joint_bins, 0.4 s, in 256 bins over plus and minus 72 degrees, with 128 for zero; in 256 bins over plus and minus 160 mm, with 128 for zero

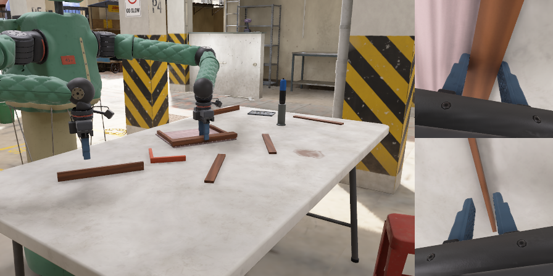R joints 73 65 -81 107 -99 86 -15, 727 -407 81, 0 0 -100, 85 -53 0, 26. L joints 82 39 -96 97 82 -79 -59, 802 149 33, 0 1 -100, 88 -48 0, 39. Torso joints 618. Base. Camera 1755 -1153 470, -56 78 -27, 81 58 0

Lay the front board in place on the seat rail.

128 128 128 128 128 128 128 61 128 128 128 128 128 128 128 122 128 128 128 128
